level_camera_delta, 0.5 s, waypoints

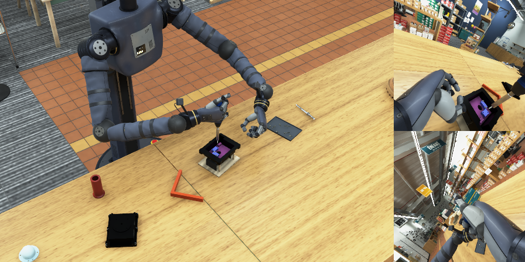R 106 1114 1428, 54 -12 83, 82 -12 -55, 0, tips 69 93 80, 21 37 75, 5 30 66, -11 29 65, -28 40 74. L 192 1291 1404, -75 47 -46, -54 -2 84, 3, tips 18 -34 106, 18 -61 108, 6 -43 74, -10 -40 66, -21 -39 60. Base. Camera 1415, 0 67 74, 100 1 0

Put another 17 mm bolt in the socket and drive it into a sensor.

R499527500499500500500t495502500i500500495m500502494r500501495l500500497 L498501493501501497500t500500500i500500500m500500500r500500500l500500500 B500500500
